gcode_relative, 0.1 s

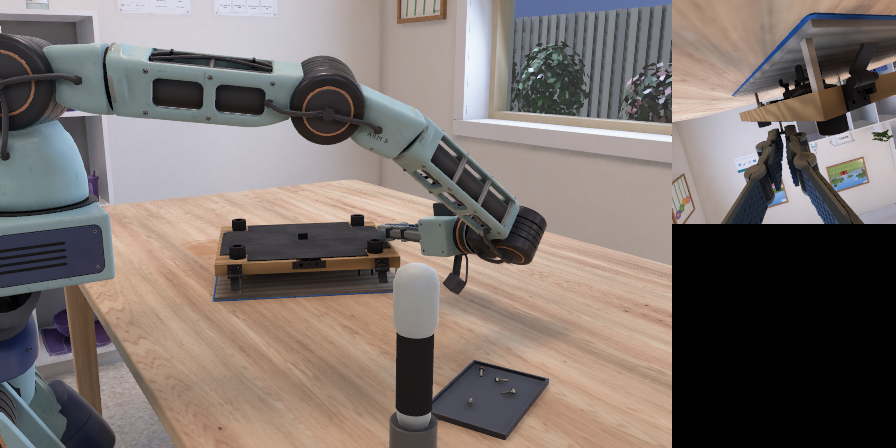R 612 75 84, -12 98 -17, -99 -12 -1, 6. Base. Camera -43 -867 375, 48 84 -24, 87 -50 -1

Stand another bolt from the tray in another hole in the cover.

G91 G1 X-0.9 Y0.5 Z-1.0 A0.0 B0.0 C0.0 S5.3
